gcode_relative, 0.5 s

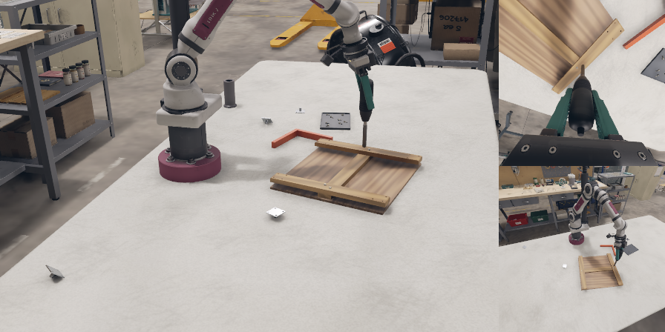R 450 194 923, 24 11 -96, -42 91 0, 36. Camera 624 -1317 1419, -30 86 -41, 95 31 -4

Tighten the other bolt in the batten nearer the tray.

G91 G1 X0.0 Y0.0 Z0.0 A0.0 B0.0 C0.0 S0.1
